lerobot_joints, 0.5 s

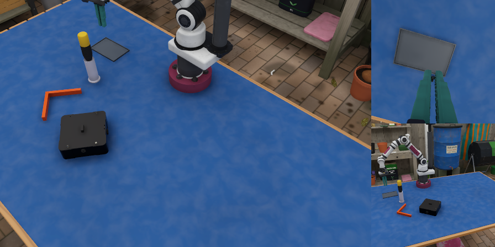R joints 78 32 100 -11 55 69, 94 -406 119, 4 0 -100, 27 -96 1, 6. Camera 776 697 961, -47 -44 -77, -68 73 0
{"j1.pos": 78.3, "j2.pos": 32.5, "j3.pos": 99.7, "j4.pos": -11.5, "j5.pos": 55.5, "j6.pos": 69.4, "grip.pos": 7}

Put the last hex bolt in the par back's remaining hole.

{"j1.pos": 77.2, "j2.pos": 22.7, "j3.pos": 89.5, "j4.pos": -14.7, "j5.pos": 80.6, "j6.pos": 62.6, "grip.pos": 0}
